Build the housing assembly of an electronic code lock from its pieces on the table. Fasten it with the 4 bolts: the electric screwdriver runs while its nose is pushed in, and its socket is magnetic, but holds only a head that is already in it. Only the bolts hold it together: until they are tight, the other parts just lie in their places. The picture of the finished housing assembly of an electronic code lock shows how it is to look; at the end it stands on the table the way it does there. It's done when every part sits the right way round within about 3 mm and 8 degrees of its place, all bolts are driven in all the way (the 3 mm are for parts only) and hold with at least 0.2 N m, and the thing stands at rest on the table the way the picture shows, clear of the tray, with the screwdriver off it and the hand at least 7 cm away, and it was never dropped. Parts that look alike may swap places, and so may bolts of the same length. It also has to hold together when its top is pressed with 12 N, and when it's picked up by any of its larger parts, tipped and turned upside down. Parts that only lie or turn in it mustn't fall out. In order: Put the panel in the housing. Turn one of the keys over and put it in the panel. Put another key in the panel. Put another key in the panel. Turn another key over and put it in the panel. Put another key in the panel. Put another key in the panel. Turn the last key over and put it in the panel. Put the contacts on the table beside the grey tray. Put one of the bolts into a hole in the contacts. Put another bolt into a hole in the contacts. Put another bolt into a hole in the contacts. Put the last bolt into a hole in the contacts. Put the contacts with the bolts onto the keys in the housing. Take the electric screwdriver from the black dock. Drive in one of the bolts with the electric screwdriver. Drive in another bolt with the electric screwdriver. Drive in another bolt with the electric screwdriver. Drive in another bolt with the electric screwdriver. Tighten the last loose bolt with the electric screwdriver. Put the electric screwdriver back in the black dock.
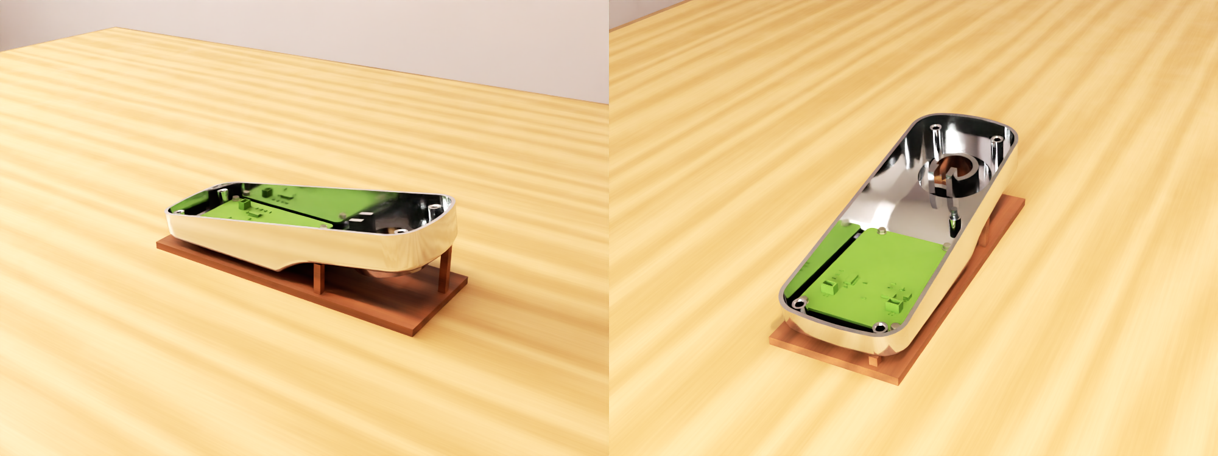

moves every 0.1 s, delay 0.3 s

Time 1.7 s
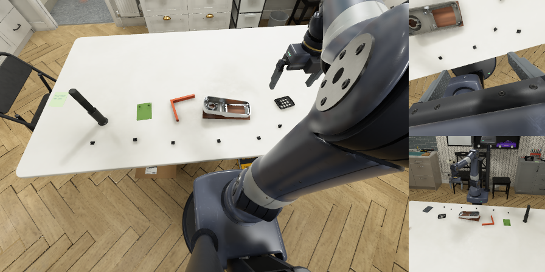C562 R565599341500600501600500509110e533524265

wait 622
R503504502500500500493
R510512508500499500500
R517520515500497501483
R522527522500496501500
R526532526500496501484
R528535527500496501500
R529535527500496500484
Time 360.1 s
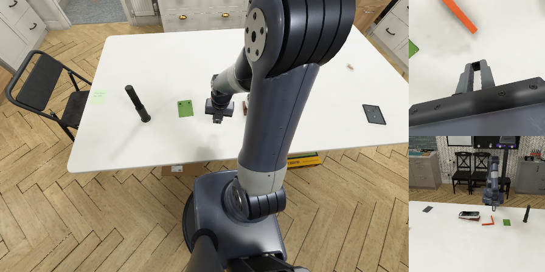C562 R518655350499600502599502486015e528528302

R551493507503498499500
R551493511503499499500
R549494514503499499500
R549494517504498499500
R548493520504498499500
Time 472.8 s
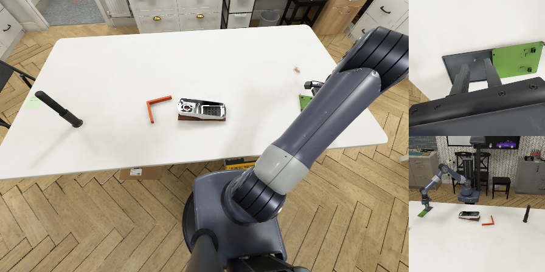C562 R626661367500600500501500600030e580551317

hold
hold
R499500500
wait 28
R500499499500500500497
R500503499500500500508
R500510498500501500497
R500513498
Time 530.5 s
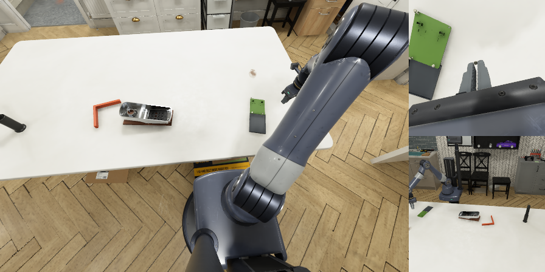C562 R599655379496599515582495557007e568542316

R485500509499456494500
R485499508499457494500
R485499508499457494500
R485498509499456495500
R485499509498456496500
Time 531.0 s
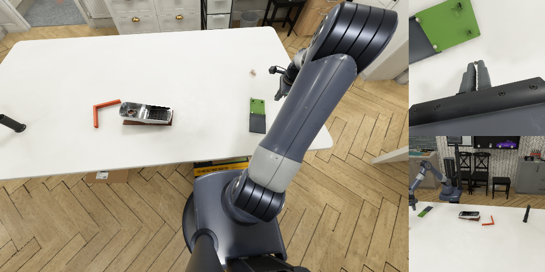C562 R591655384499599511512490599007e564542319

R486499508498459496500
R487499508498461497500
R490503506498469498500
R493509504499479498500
R497508502500490499500
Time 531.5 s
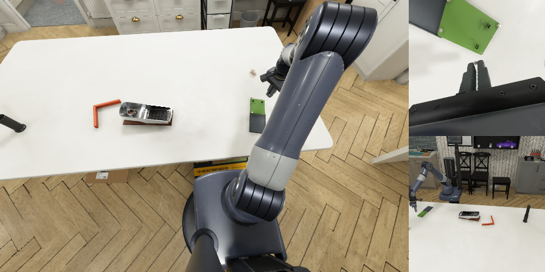C562 R583654389501600507436495577007e559543323

R499503500500497500500
hold
hold
hold
hold
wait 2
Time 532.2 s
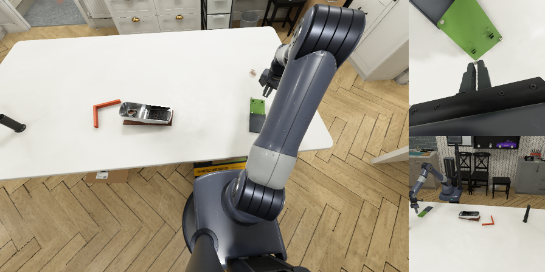C562 R580657391502600506418498557007e558546326

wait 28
R502505501503499498500
R504514504507499495500
R504517504507500495500
R503514502505500496500
R501509501
R500504500
R500501499
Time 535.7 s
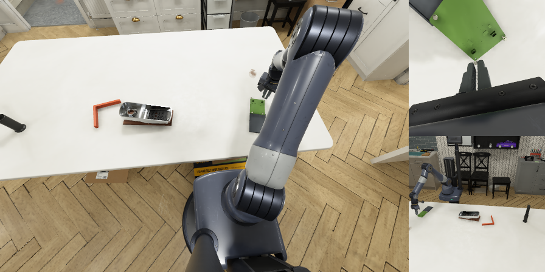C562 R581662392507599513417498556007e558546327

hold
R500500499499500501500
R500501499497500502500
R500501499493500505500
R500501500489500508500
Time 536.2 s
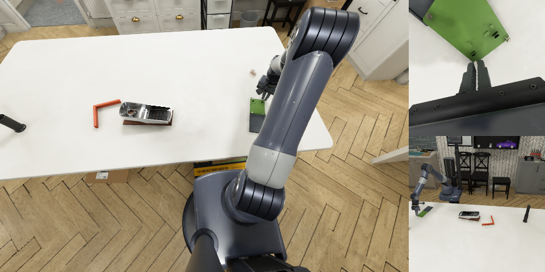C562 R582665392509598515417499556007e558547327

R501501501488500508500
R501501500488500508500
R500500499491500507500
R500500499494500504500
R500500499497500502500
